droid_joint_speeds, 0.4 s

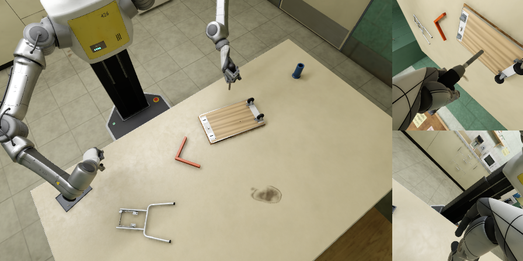R joints 55 57 -68 70 -68 104 26, 522 -310 869, -6 21 -98, -99 14 9, 3, tips 17 36 123, 19 63 124, 7 47 80, -11 44 72. L joints 78 99 -118 122 -34 -31 30, 596 447 1023, 84 49 -24, -36 83 42, 0, tips 25 -80 122, 25 -85 105, 5 -62 92, -13 -53 86. Torso joints 735. Base. Camera 1122 -135 1894, -41 23 -88, 57 82 -5

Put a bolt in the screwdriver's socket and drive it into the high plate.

[0.08, 0.24, -0.25, -0.05, -0.23, 0.03, -0.32, 1.00, 0.001, 0.009, -0.004, 0.002, -0.009, -0.003, 0.000, 0.000, 0.000, 0.000, 0.000, -0.005, 0.00, 0.00, 0.00, 0.00, 0.00, 0.00, 0.00, 1.00, 0.000, 0.000, 0.000, 0.000, 0.000, 0.000, 0.000, 0.000, 0.000, 0.000, 0.000, 0.000, 0.001, 0.000, 0.000, 0.000]
